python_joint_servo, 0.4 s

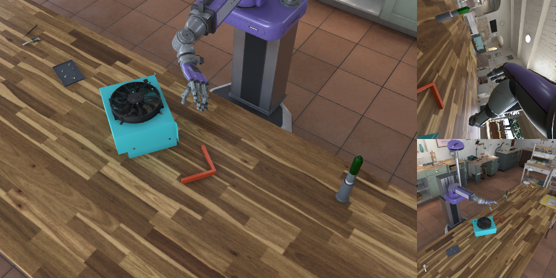R joints -6 87 11 -117 46 71, 675 197 255, 65 20 -73, 15 91 39, 93, tips 15 -10 122, 21 103 119, 4 105 123, -13 106 120, -28 101 98. Torso joints 650. Base. Camera 1497 850 1344, -51 -37 -77, -59 81 0
arm.servo_j([-0.101, 1.526, 0.011, -2.034, 0.804, 1.232])
arm.gripper.move(0.093)
arm.move_thumb(0.015, -0.010, 0.122)
arm.move_index(0.021, 0.103, 0.119)
arm.move_middle(0.004, 0.105, 0.123)
arm.move_ring(-0.013, 0.106, 0.120)
arm.move_little(-0.028, 0.101, 0.098)
torso.move(0.650)
base.move(0.000, 0.000, 0.000)

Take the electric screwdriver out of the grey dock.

arm.servo_j([-0.290, 1.503, 0.011, -1.965, 0.611, 1.171])
arm.move_ring(-0.013, 0.105, 0.120)
arm.move_little(-0.028, 0.102, 0.098)
